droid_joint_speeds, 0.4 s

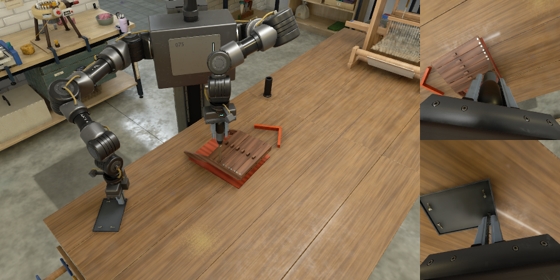R joints 88 42 -111 85 -67 0 54, 548 -371 21, 0 0 -100, -98 20 0, 6. L joints 118 4 -112 101 -65 24 7, 482 34 232, 0 0 -100, 0 -100 0, 35. Torso joints 695. Base. Camera 1377 -139 1008, -74 11 -66, 17 98 -3

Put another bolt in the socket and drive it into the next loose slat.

[-0.02, -0.01, 0.00, -0.02, 0.01, -0.01, -0.01, 0.93, -0.02, 0.00, -0.01, 0.00, 0.01, -0.02, 0.00, 0.78, 0.000, 0.000, 0.000, 0.000]
